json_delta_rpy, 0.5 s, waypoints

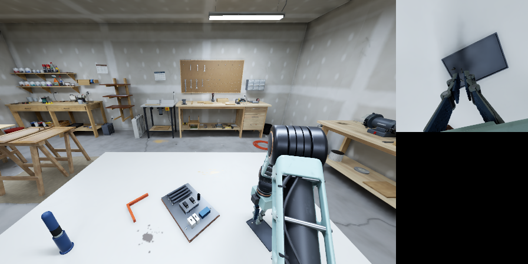R 482 -173 47, 0 0 -100, -97 -25 0, 12. Base. Camera 13 135 721, 93 0 -37, 0 -100 0

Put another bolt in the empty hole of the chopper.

{"arm": {"position": {"x": -1.8, "y": -1.6, "z": -23.1}, "rotation": {"roll": -0.5, "pitch": -0.4, "yaw": 0.0}}, "base": {"forward": -0.1, "left": 0.0, "turn_left": 0.0}}
